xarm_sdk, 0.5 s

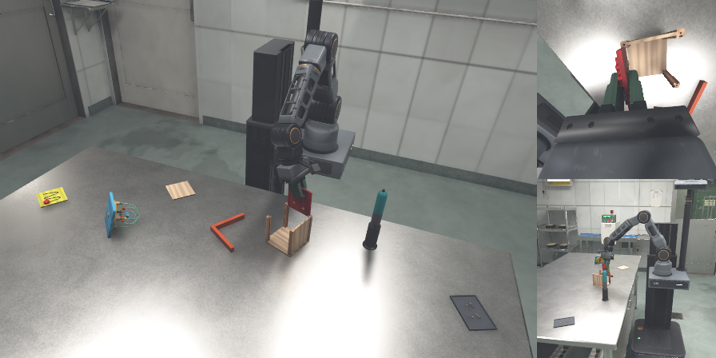R 96 -448 177, 33 -8 -94, -35 -93 -4, 12. Base. Camera 321 -1443 872, -26 80 -54, 94 34 5
arm.set_servo_cartesian([96.1, -447.9, 176.6, -177.3, -19.6, -21.6])
arm.set_gripper_position(110)
base.move(0.0, 0.0, 0.0)

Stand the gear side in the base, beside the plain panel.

arm.set_servo_cartesian([97.8, -443.4, 149.3, -180.2, -19.8, -20.7])
arm.set_gripper_position(4)
base.move(0.1, 0.0, 0.0)
